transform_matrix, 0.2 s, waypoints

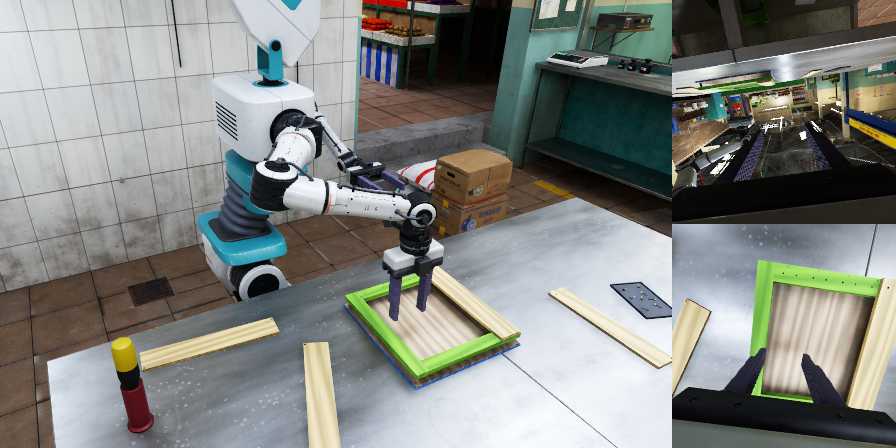R 130 -604 842, 0 1 -100, 100 -5 0, 65. L 390 -165 918, 0 -100 1, 100 0 0, 76. Base. Camera -483 -1306 1555, 45 76 -47, 86 -50 2
right matrix: 0.047 0.999 0.001 0.130 0.999 -0.047 0.007 -0.604 0.007 0.000 -1.000 0.842; gripper: 0.065
left matrix: 0.004 1.000 -0.004 0.390 -0.008 -0.004 -1.000 -0.165 -1.000 0.004 0.008 0.918; gripper: 0.076
base: 0.000 0.000 0.000

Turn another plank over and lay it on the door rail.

right matrix: 0.054 0.999 0.001 0.130 0.999 -0.054 0.001 -0.604 0.001 0.001 -1.000 0.842
left matrix: 0.015 1.000 0.000 0.390 -0.007 0.000 -1.000 -0.165 -1.000 0.015 0.007 0.918
base: -0.112 0.000 -0.006
